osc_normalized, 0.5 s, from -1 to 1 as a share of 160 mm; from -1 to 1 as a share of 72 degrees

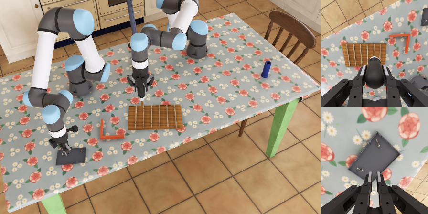R 554 -621 837, 1 0 -100, 93 36 1, 10. L 517 -180 1053, 2 -4 -100, -40 -92 3, 36. Camera 1603 -565 2151, -62 28 -73, 42 91 -1

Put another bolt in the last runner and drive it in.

[-0.079, -0.038, -0.029, 0.004, -0.004, -0.542, 0.77, 0.000, 0.000, 0.000, 0.000, 0.000, 0.000, 0.37]
